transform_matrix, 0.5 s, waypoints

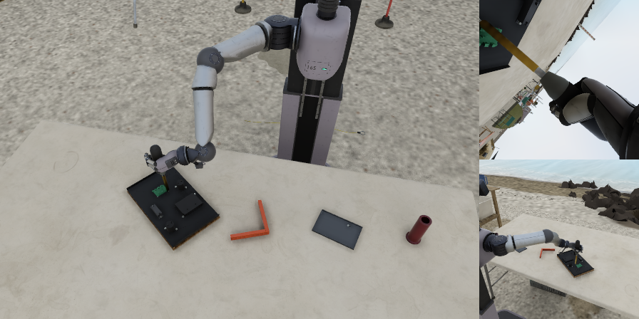R 534 -511 180, -35 -91 -21, 94 -35 -2, 0, tips 13 34 100, 17 39 104, 4 32 101, -10 38 102. Base. Camera 1268 -27 1125, -64 -15 -76, -21 98 -1
matrix: 0.055 0.936 -0.348 0.534 0.206 -0.352 -0.913 -0.511 -0.977 -0.021 -0.213 0.180; gripper: 0.000; thumb: 0.013 0.034 0.100; index: 0.017 0.039 0.104; middle: 0.004 0.032 0.101; ring: -0.010 0.038 0.102
base: 0.000 0.000 0.000

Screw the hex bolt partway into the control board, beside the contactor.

matrix: 0.057 0.936 -0.348 0.527 0.212 -0.352 -0.912 -0.517 -0.976 -0.022 -0.218 0.179; thumb: 0.013 0.050 0.095; index: 0.014 0.013 0.087; middle: 0.005 0.029 0.098
